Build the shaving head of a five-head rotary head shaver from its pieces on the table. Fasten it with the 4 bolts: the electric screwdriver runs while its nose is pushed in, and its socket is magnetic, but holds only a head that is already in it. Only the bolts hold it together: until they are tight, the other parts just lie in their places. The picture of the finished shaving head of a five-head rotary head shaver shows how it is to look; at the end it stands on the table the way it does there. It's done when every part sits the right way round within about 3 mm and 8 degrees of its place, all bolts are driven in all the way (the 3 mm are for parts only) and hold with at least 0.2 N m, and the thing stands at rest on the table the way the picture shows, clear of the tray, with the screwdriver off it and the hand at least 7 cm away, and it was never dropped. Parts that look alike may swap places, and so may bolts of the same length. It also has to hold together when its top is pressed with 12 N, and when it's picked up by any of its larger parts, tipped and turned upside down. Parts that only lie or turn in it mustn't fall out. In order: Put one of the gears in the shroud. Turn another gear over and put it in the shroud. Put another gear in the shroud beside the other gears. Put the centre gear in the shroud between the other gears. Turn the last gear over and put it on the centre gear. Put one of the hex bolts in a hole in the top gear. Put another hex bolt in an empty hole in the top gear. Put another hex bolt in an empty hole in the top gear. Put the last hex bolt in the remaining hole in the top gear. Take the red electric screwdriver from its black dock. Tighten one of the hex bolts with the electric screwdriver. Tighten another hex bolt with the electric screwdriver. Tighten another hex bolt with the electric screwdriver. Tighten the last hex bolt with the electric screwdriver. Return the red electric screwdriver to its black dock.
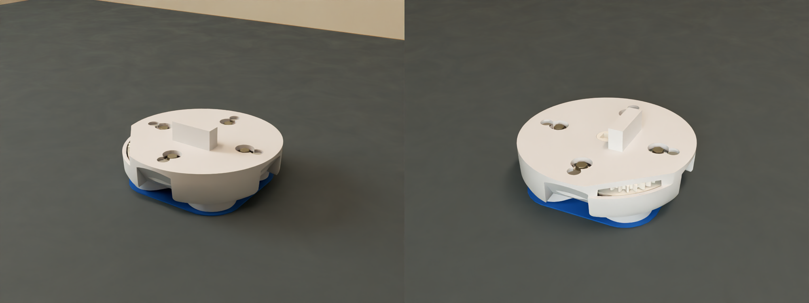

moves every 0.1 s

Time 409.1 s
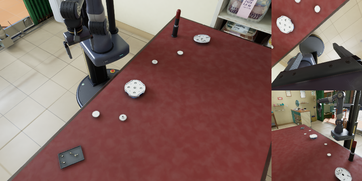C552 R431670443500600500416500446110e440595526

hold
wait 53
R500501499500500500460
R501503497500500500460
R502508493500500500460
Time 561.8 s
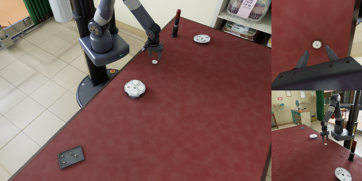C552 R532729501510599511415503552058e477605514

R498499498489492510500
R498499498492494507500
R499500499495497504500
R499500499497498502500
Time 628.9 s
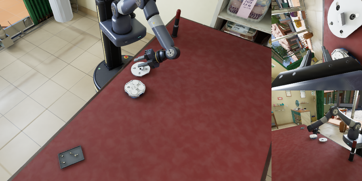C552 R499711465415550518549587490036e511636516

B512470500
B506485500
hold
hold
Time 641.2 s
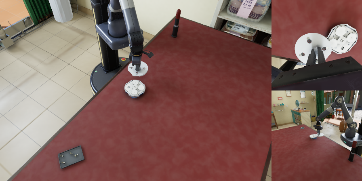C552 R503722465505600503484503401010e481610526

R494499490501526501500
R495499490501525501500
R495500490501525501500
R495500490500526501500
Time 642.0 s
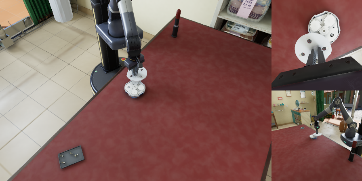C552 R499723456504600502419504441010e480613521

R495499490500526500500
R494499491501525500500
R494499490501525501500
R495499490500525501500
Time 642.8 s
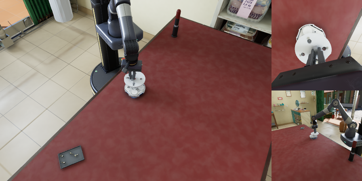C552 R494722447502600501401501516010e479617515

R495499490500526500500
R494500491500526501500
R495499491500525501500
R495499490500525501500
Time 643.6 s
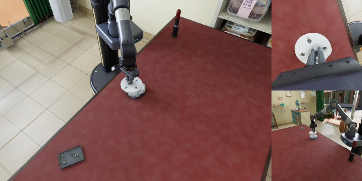C552 R491722438500600500434500575010e478622511

R499499499500504500500
hold
hold
hold
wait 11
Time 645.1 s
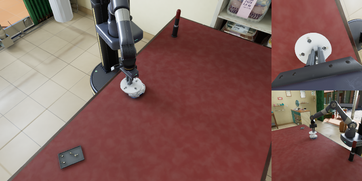C552 R490722438500600500436500577010e478622510

R501500502
R503502504
R507506507
R511510510
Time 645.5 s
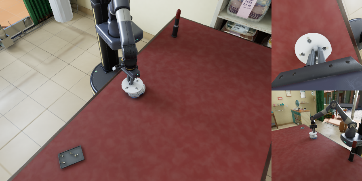C552 R493725440500600500436500577010e478622511

R511511509
R507510507
R503507504
R501504502
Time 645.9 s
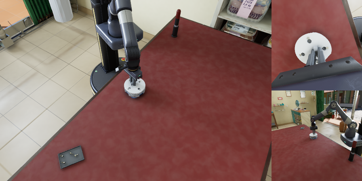C552 R496729442500600500436500577010e480622510

R500502501
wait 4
R499499500
R500501500
R500503500
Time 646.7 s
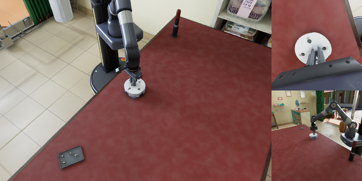C552 R496730442500600500436500577010e481623510

R500504501
R500504501
R500504501
R499504500
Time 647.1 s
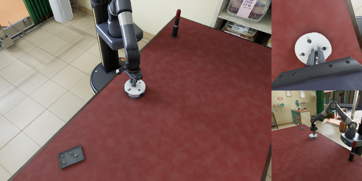C552 R496732442500600500436500577010e481624509

R499504500
R500503500
R500499501
R499499500
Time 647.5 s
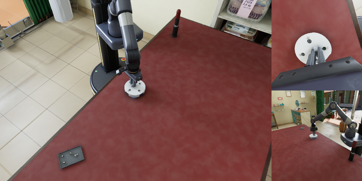C552 R496733442500600500436500577010e481624509

hold
hold
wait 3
R499499500499500500514
hold
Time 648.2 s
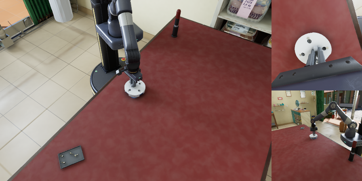C552 R496733442500600500436500577011e481624509

hold
hold
hold
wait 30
R500498501
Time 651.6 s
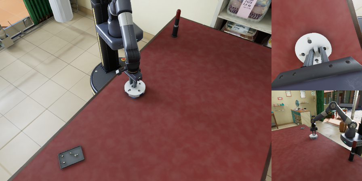C552 R496733442500600500436500577024e481624509

R500495501
R500486501
R500477500
R499476500
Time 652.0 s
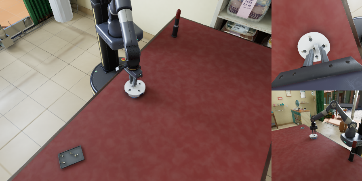C552 R496726442500600499436501577024e480622511

R499479501
R499487501
hold
hold
hold
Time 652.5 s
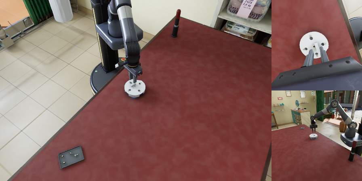C552 R496722442500600500436500577024e480619513

hold
B501499500
B503494500
B506486500
R499500500 B509477500
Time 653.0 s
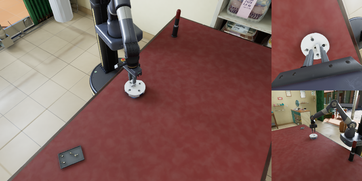C552 R494722440500600499436500577024e478620510

B512470500
B516463500
B518457500
B520451500
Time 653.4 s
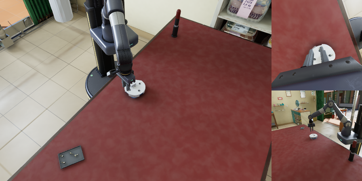C552 R484722425500600499436500577024e468619496

B522447500
B525443500
B526440500
B526437499
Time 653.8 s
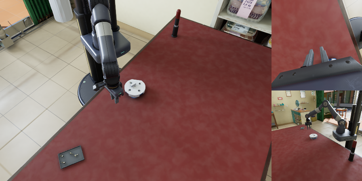C552 R469722403500600499436500577024e453619474

B527436499
B527436500
B526438500
B526439500
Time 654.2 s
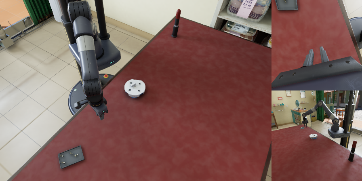C552 R452722378500600500436500577024e436620449

B524443500
B522447500
B520452500
B519457500
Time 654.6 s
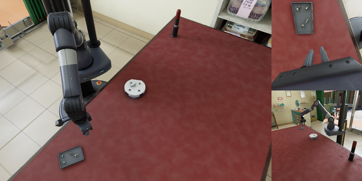C552 R437722356500600500436500577024e421619427

B516464500
B513470500
B509477500
B506486500
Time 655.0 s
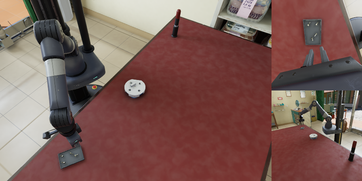C552 R429722344500600500436500577024e413619415

B503493500
hold
hold
hold
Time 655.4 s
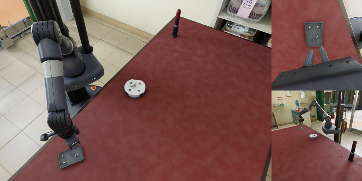C552 R428722343500600500436500577024e412619414

hold
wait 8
R500499501500500500506
R497500498500498500500
R494501494500496500500
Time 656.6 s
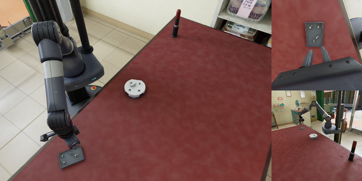C552 R427722342500600500435500576030e412620413

R487503488500491500500
R479505481500485500500
R476509477500483500500
R478512477500484500500
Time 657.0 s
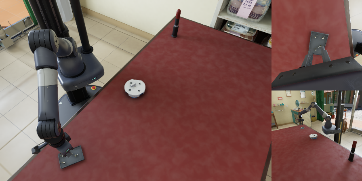C552 R419725333500600500420500560030e409625408

R484511483500488500500
R490509492500494500500
R496505498499498500500
R499501499499499500500
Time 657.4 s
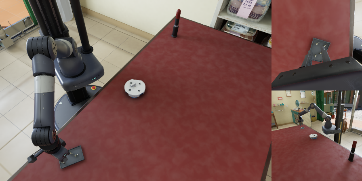C552 R415729329500600500415500553030e407630403

hold
hold
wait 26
R499499501500500500485
R499500501500502500500
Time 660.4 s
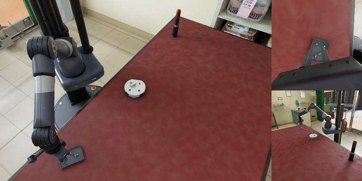C552 R415729329500600500415500553027e407630403

R499500502500504500500
R498500503500509500500
R497501503500514500500
R496502504500519500500
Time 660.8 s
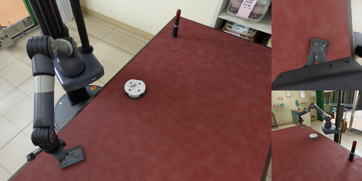C552 R414729330500600500423500563015e406629403

R496503506500523500500
R496502506500525500500
R496502505500525500500
R495503506500526500500
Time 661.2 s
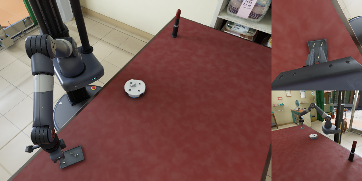C552 R413731332500600500451500587015e405628404

R495503506500526500500
R496503505500526500500
R496503505500525500500
R495503506500525500500
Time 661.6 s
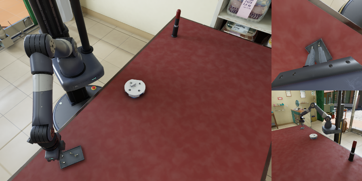C552 R411732334500600500488500599015e405628405

R495503506500525500500
R496502505500522500500
R496502504500519500500
R497501503500514500500
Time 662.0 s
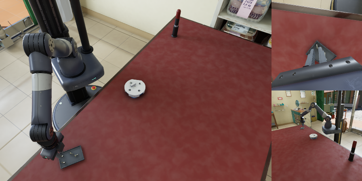C552 R409734336500600500523500597015e404627405

R498500502500509500500
hold
R500500501500501500500
hold
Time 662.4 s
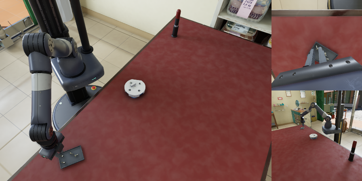C552 R409734337500600501531499595015e403627405

hold
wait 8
R501501500
R503504500
R505508499
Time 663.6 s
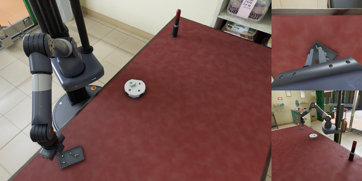C552 R409735336500600501531499595015e404628405

R507511499
R506511499499499500500
R503509500
R501507501500500500500
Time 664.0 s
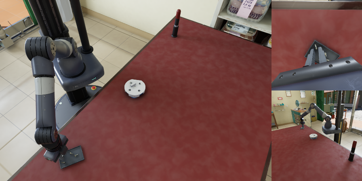C552 R412740336500600500530500596015e405630403

R500504501
hold
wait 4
R500500501
hold
